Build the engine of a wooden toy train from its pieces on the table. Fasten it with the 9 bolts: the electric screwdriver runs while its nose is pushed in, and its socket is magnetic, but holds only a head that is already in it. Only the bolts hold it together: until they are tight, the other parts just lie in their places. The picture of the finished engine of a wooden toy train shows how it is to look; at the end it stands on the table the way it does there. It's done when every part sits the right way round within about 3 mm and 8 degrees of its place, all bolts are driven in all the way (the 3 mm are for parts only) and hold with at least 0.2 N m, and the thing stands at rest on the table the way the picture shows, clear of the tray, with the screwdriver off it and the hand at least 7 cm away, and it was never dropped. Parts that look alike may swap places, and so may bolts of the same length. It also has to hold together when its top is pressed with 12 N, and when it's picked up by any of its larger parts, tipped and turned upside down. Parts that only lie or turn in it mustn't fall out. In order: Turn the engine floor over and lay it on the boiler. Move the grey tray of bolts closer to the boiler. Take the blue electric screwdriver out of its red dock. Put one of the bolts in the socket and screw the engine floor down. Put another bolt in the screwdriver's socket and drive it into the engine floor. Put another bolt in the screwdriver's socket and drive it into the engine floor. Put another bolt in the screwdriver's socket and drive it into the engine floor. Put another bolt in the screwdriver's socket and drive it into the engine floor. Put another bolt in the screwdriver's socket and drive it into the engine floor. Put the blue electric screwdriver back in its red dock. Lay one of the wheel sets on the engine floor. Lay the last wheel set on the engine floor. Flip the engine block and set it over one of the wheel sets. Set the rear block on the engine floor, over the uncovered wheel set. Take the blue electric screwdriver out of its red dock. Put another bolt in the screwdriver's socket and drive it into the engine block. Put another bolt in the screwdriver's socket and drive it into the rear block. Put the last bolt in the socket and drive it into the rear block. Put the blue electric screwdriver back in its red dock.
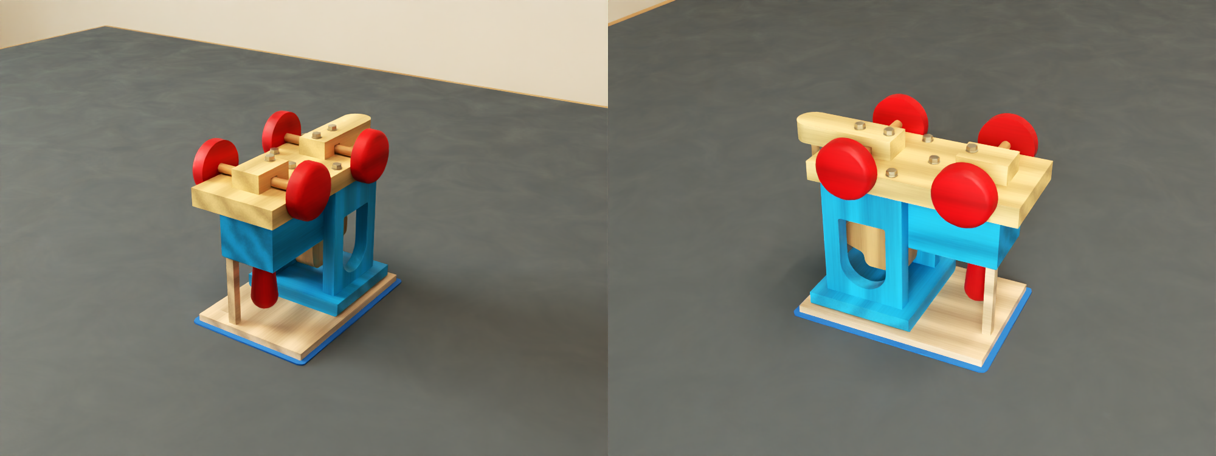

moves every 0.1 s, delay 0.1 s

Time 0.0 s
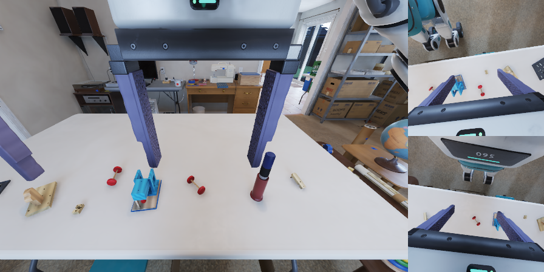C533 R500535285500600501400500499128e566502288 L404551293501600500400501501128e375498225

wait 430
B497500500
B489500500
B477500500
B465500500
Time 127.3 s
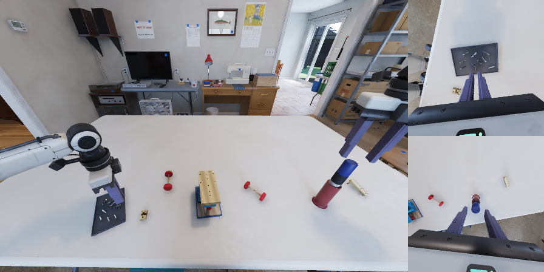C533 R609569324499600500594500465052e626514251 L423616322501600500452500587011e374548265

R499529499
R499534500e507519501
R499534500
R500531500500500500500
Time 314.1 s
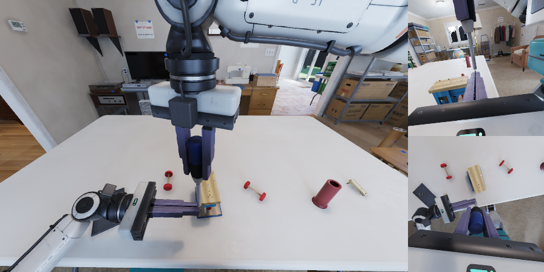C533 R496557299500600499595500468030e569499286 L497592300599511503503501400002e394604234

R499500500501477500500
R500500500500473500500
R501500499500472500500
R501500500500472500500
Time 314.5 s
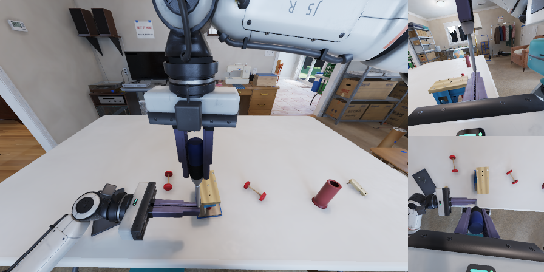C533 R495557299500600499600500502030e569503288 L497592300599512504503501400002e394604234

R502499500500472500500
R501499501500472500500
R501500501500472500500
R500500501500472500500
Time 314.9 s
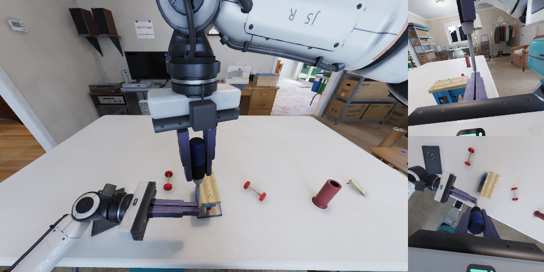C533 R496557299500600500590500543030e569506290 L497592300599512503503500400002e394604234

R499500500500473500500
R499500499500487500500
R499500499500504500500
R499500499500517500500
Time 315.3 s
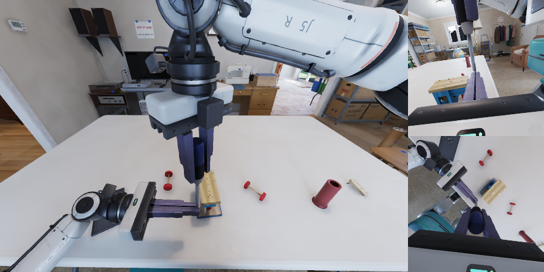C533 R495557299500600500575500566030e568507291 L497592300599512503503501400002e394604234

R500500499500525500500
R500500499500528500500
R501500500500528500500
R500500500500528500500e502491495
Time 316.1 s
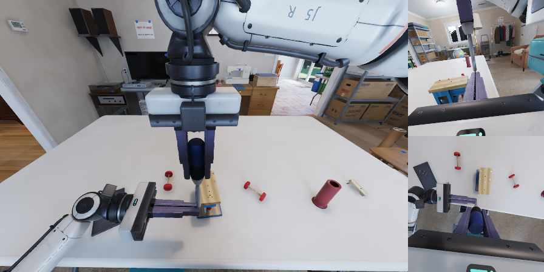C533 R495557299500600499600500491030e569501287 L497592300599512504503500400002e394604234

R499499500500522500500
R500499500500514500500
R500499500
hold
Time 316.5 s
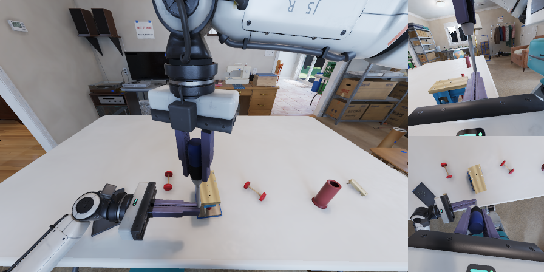C533 R495558299500600499594500465030e569500286 L497592300599511503503501400001e394604234

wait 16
L500500500500500500514
L500500500500500500509
hold
hold
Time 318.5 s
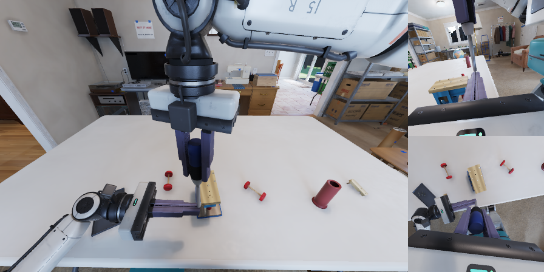C533 R495558300500600499594500466030e569500286 L497592300599511503503500400001e394604234

hold
L498500500
R500499500 L496499500
R500498500 L491499500
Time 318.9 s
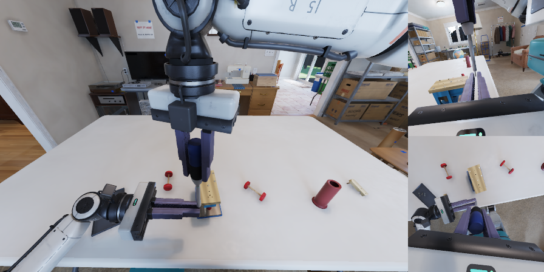C533 R495558300500600499594500466030e569500286 L497592300599511503503500400009e394604234

L485499500
R500497501 L478499499
R501497502 L473498498
R505498507 L472497498
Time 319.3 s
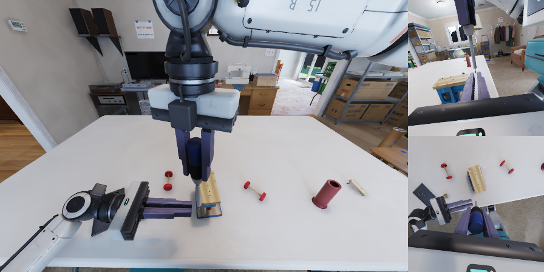C533 R495557300500600499594500466030e569499286 L489591299599511504504501400009e390601230

R509499514 L473496499
R512501521 L479497500
R514503526 L487498500
R513505525 L493499500
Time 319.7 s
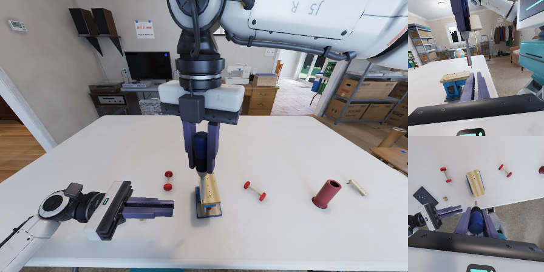C533 R500557307500600499594500466030e572502287 L478590299599511504504501400009e386598227

R511506520
R507507513
R503508507
R500506502
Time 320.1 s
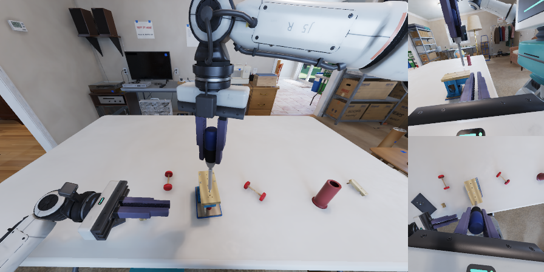C533 R504560315500600499594500466030e573505288 L477590299599511504504501400009e386598227

R500503500
R500501500
R500500500
hold
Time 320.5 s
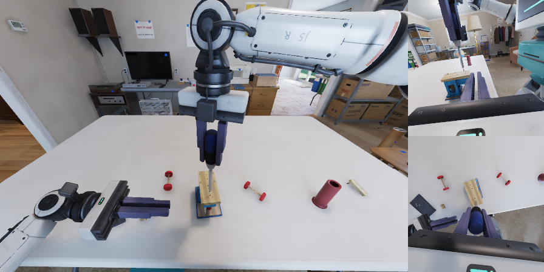C533 R504562315500600499594500466030e573505289 L477590299599511503503501400009e386598227

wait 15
R500500499
hold
R500502499
R500503500500501500500
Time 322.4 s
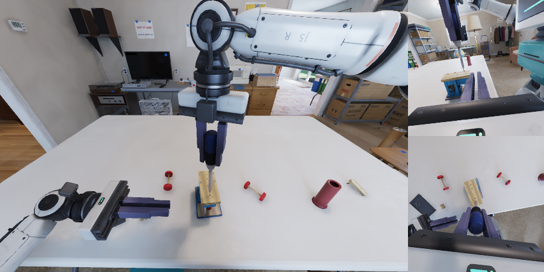C533 R504562315500600499594500466030e573505289 L477590299599511503503501400009e386598227

R500503500
R500503500
R500504500
R500504500
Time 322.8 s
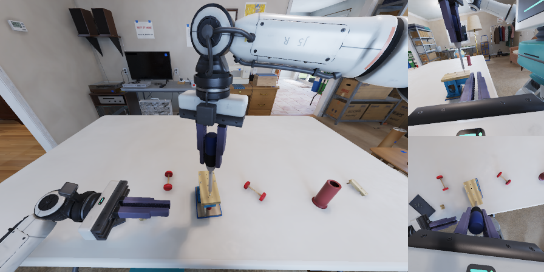C533 R504564315500600499594500465030e574506289 L477590299599511503503501400009e386598227

R500503499
R500502499
hold
hold
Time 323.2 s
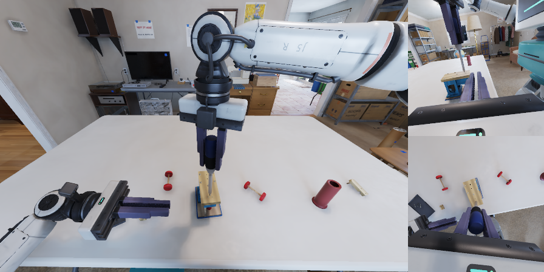C533 R504566314500600500594500465030e574506289 L477590299599511503503501400009e386598227

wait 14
R501500500
R501504500
R500507500
R500508500
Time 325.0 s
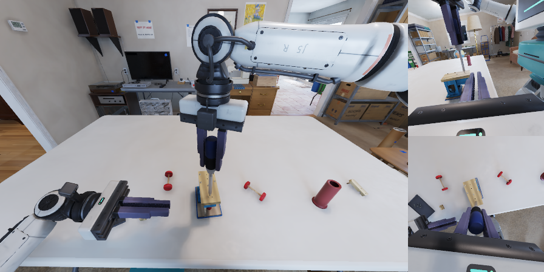C533 R504567314500600499594500465030e574507289 L477590299599511503503501400009e386598227

R500508500
R500508500
R500507500
R501507500
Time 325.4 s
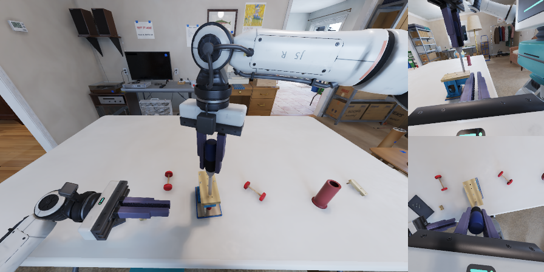C533 R504568315500600500594500465030e574508290 L477590299599511504503501400009e386598228

hold
hold
R500507501
hold
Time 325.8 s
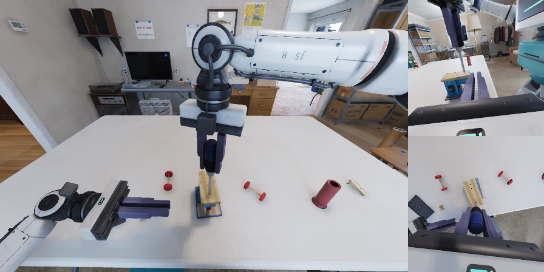C533 R504568315500600500594500465030e574508290 L477590299599511504503501400009e386598228

hold
hold
R501507500
L501499502
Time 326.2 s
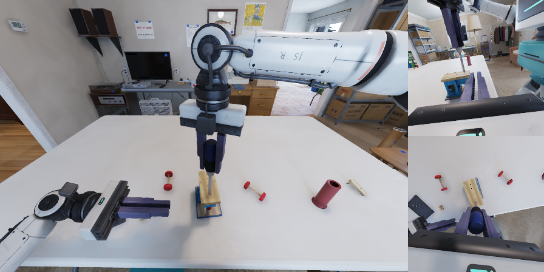C533 R504568315500600500594500465030e574508290 L477590299599511503503501400009e386598228

L503499504500500501491
R500508500 L508498511500500504500
L515497521499500508500
L521497529499499513500
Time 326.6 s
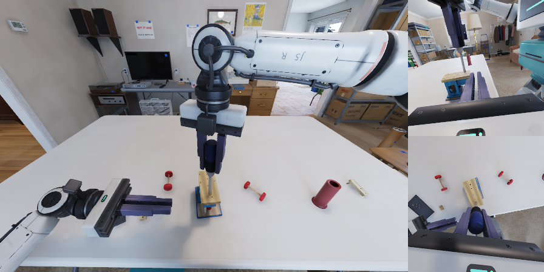C533 R504568315500600500594500465030e574508290 L480589303599515503503501400000e386597236

R501508501 L525498534500499518500
L526499534500499520500
L526500532499498519500
L525505523499498514500
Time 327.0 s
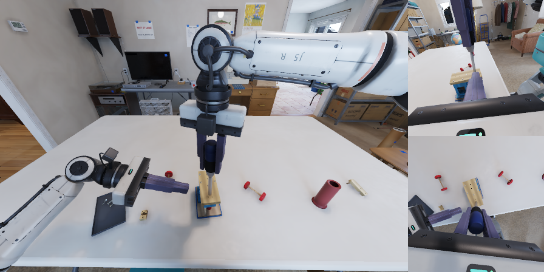C533 R504569315500600500594500465030e574508290 L492588318590543503503500400000e391590260

R500508500 L523511513500499508500
L518514506
L513513502500499501500
L507512501
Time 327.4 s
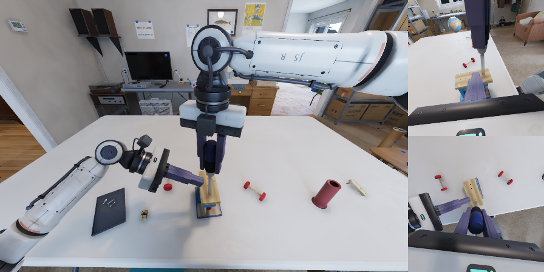C533 R503569315500600500594500465030e574508290 L500593321587550504504500400000e397590267

L503509501
L501506501
R500508500 L500505500
hold
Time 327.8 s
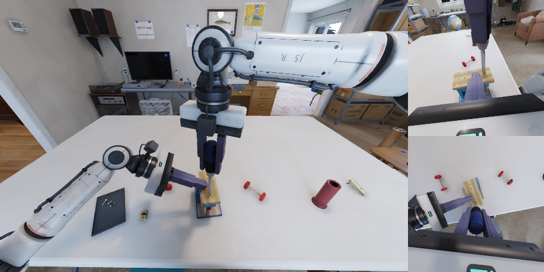C533 R504569315500600500594500465030e574508290 L501596321586550504505500400000e397591266

L500502500
R501508501 L500502501
hold
hold
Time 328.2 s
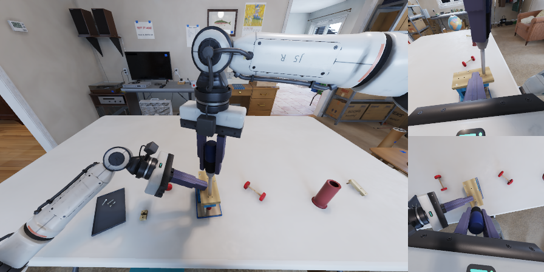C533 R504569315500600500594500465030e575508290 L501597321587550504505501400000e397591266

hold
hold
hold
hold
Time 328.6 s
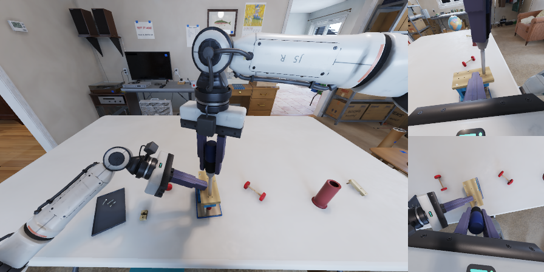C533 R504569315500600500594500465030e575508290 L501597321587550504505501400000e397591266

R500508500
hold
hold
hold
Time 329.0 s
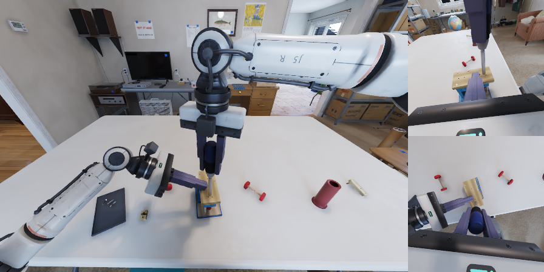C533 R504569315500600500594500465030e574508290 L501597321587550504505501400000e397591266

hold
hold
Re502508503
hold
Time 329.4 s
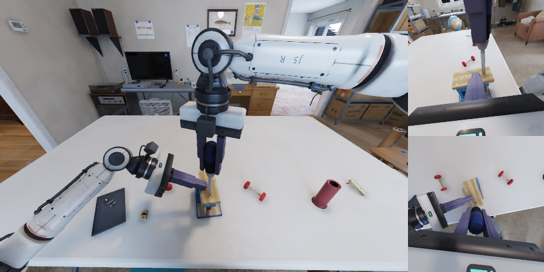C533 R504570315500600500594500465030e575509291 L501597321587550504505501400000e397591266

R501508501
hold
hold
hold
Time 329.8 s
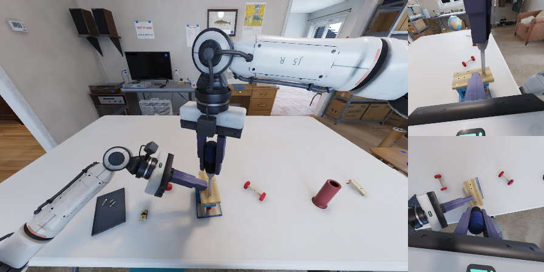C533 R504570315500600500594500465030e575510291 L501596321587550504505501400000e397591266

hold
hold
hold
hold
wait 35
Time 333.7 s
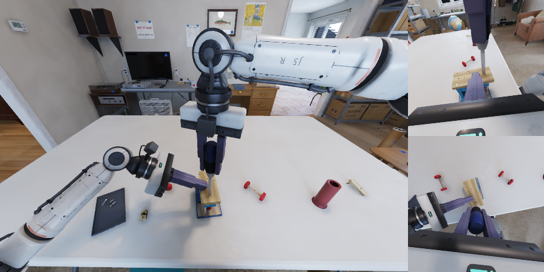C533 R504569315500600500594500465030e575510291 L501596321587550504505501400000e397591266

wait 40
R500507500
R501506500
R501503500
R501500500
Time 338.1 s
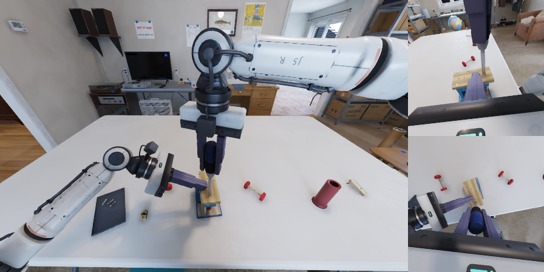C533 R504569315500600500594500465030e575509291 L502596321587550504505501400000e397591266

R501494500
R501488499 L500501500
R502478499 L499498500501500501500
R502472500 L498493501502501502500
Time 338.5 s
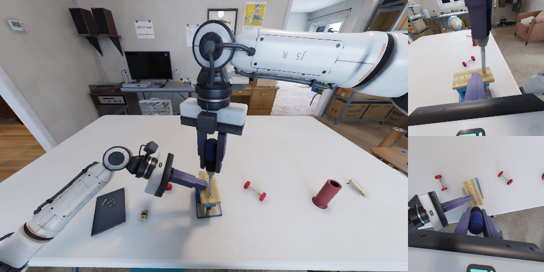C533 R504565314500600499594500465030e574507289 L501596321587550504505501400000e397591265

R507474503 L494489505505504505500
R514480506 L489487509509507509500
R525488511 L483488513514511514500
R536494516 L477491516517515518515
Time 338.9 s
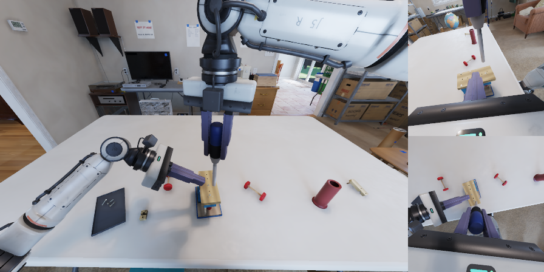C533 R509555316500600499594500465030e578505287 L498591324581558504496511401000e398584273

R542498519 L474494518518518520500
R543500519 L473498519518520521500
R544502517 L472501520517521521500
R545504515 L470503520515522520500
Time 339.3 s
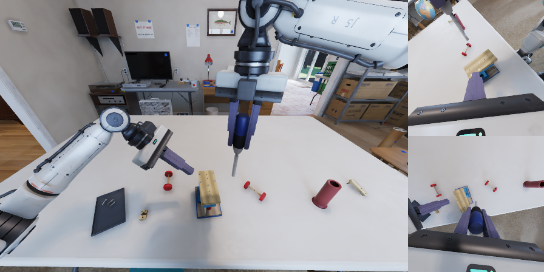C533 R527555324500600499594500465030e590508285 L486590332561579502463532413014e400570283

R546504511e527501486 L470505519513524520500
R546502508 L471508519512525520500
R547500505e527502483 L474513516510525520500
R548502504 L478520513508526521500
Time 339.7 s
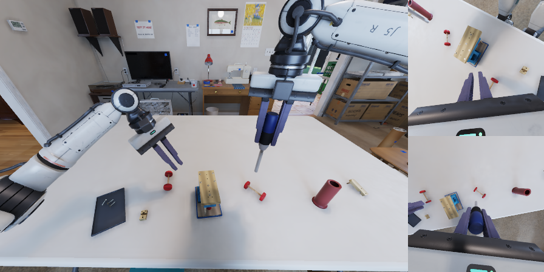C533 R547556329500600499594500465030e602510278 L473593340536593501426529440015e405560289

R549502503 L481525511506526520500e511482510
R549502503 L482528510504524518500
R549501504 L485527509502520514500
R549501505 L489526507501514510500
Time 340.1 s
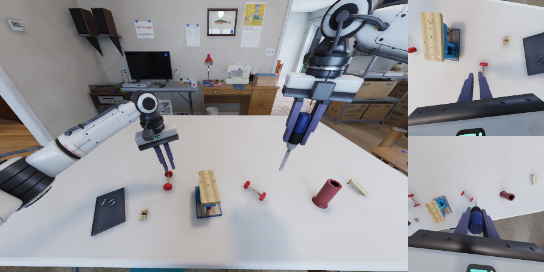C533 R569557330500600499594500465030e612514271 L465603345509600500404508474015e410556293

R548501504 L492522505501508506500
R547500501e515504485 L496516503501503503500
R546501495 L499509501
R545502488 L500504500
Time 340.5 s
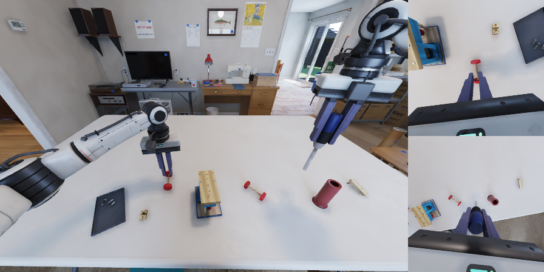C533 R590558331500600499594500465030e619517265 L462612347501600500401501485015e412558293

R541504484
R534505484
R523506489 L500500500
R514507494
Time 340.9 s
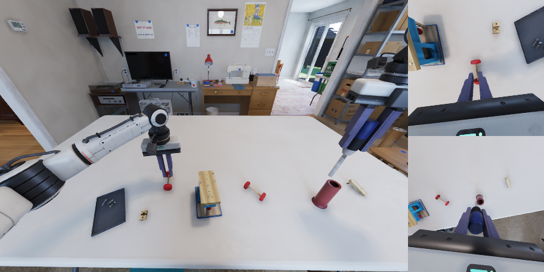C533 R607561325500600500594500465030e626522256 L462613347501600500401501485015e412558293

R506506497
R501503499
R499501500
hold
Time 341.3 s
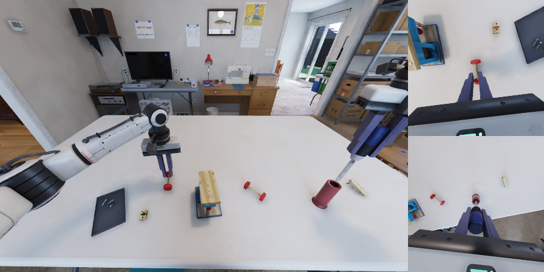C533 R609563324500600499594500465030e627523255 L462613347501600500401501485015e412558293

hold
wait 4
R500501500
R500504500
R501509500
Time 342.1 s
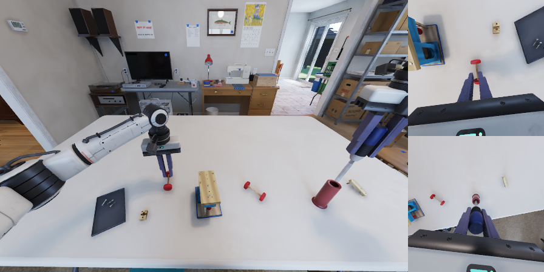C533 R609564324500600499594500465030e627523255 L462613347501600500401501485015e412558293

R500514500
R499521499
R499526499
R500530500
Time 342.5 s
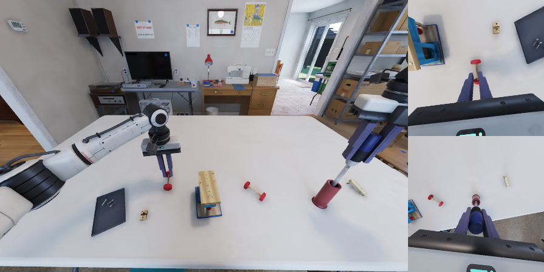C533 R609571323500600499594500465030e629527254 L462613347501600500401501485015e412558293

R500532500
R500531499e504507495
R501528499
R500523500
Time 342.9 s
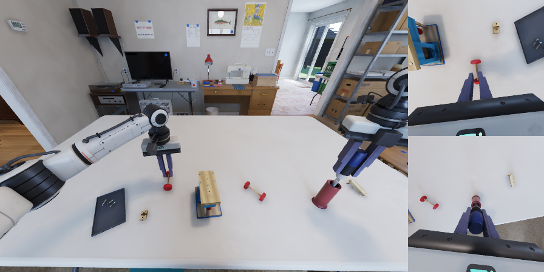C533 R609586323500600499594500465030e630531252 L462613347501600500401501485015e412558293

R500517500
R500511500
R500506500
R500503499
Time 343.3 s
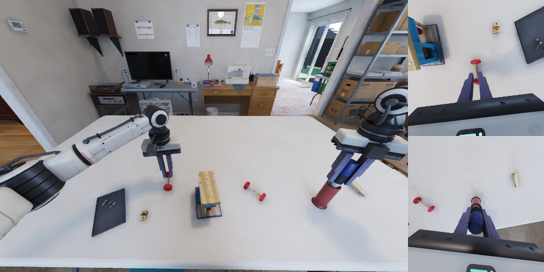C533 R609593323500600499594500465030e631533251 L462614347501600500401501485015e412558293

hold
R500500499
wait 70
L500501500
L499503499
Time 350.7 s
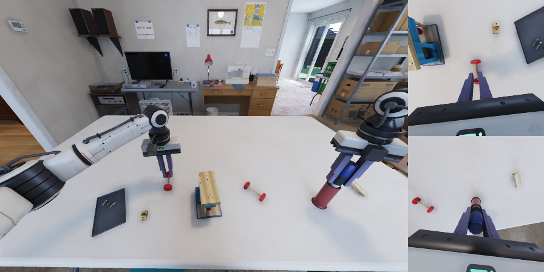C533 R609594323500600500594500465030e631533251 L462614347501600500401501485015e412558293

L498506499
L498509499
L498511499
L498513498500501500500
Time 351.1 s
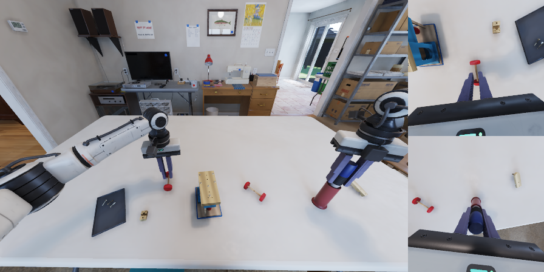C533 R609594323500600500594500465030e631533251 L462617347501600500401501485015e411560292

L499513499
L500512500
L501509501
L503506500
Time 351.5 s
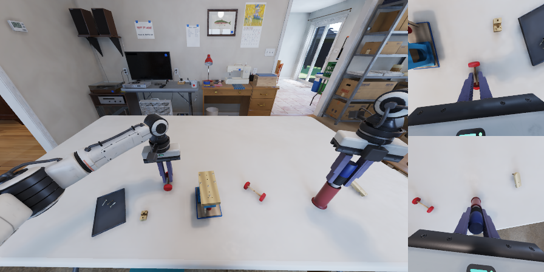C533 R609594323500600500594500465030e631533251 L461622347501600500401501485015e411563291

L506503501
L509501502
L511499502
L512499502
